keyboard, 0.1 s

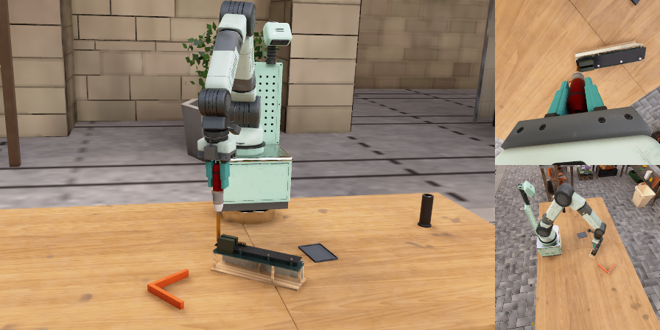R -67 440 1430, 5 100 4, 91 -3 -41, 30. Camera 693, 1 26 97, 100 -3 0

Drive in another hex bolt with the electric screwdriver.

> x30
